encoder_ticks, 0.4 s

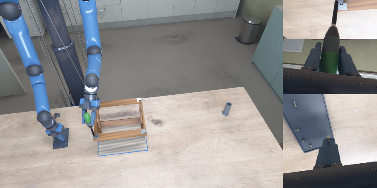R joints 7 13 64 10 -70 11, 519 -234 821, 12 15 -98, 35 92 18, 2. L joints -20 31 77 14 -69 -21, 692 -56 1098, 50 -42 -75, 64 77 0, 38. Torso joints 832. Base. Camera 1428 -93 2051, -60 29 -74, 46 89 -3
2131,2191,2775,2163,1248,2173,2,1825,2400,2922,2208,1262,1810,38,832,0,0,2048

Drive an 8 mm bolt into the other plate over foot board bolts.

2148,2291,2674,2352,1100,2427,0,1825,2400,2913,2209,1267,1809,29,832,0,0,2048
